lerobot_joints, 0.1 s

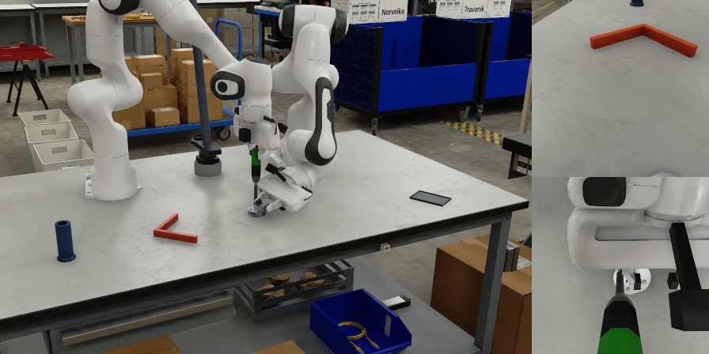R joints 24 5 23 137 -3 39 -49, 403 2 190, 0 0 -100, 99 13 0, 27. L joints 22 33 8 134 120 57 11, 449 7 39, 12 -92 -38, -99 -14 2, 40. Camera 1992 -768 749, -84 42 -34, 45 89 1
{"right_j1.pos": 23.6, "right_j2.pos": 4.5, "right_j3.pos": 22.9, "right_j4.pos": 136.7, "right_j5.pos": -2.7, "right_j6.pos": 39.4, "right_j7.pos": -48.7, "right_grip.pos": 34, "left_j1.pos": 21.5, "left_j2.pos": 33.1, "left_j3.pos": 7.6, "left_j4.pos": 134.3, "left_j5.pos": 120.3, "left_j6.pos": 57.3, "left_j7.pos": 10.6, "left_grip.pos": 50}

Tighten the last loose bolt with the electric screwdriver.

{"right_j1.pos": 23.6, "right_j2.pos": 4.7, "right_j3.pos": 22.9, "right_j4.pos": 137.2, "right_j5.pos": -2.8, "right_j6.pos": 38.6, "right_j7.pos": -48.7, "right_grip.pos": 0, "left_j1.pos": 21.8, "left_j2.pos": 33.8, "left_j3.pos": 7.5, "left_j4.pos": 134.2, "left_j5.pos": 121.0, "left_j6.pos": 56.8, "left_j7.pos": 9.3, "left_grip.pos": 50}
